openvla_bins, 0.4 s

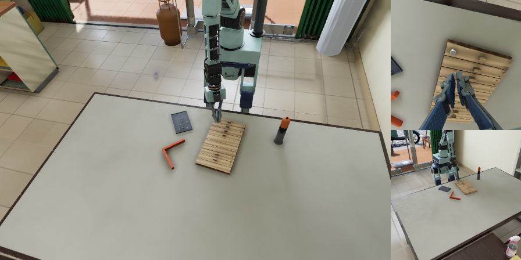R 117 -62 1222, 12 80 59, 98 -19 5, 6. Base. Camera 1025, -8 -60 -80

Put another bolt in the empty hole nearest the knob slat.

191 154 103 191 136 148 10 128 128 128
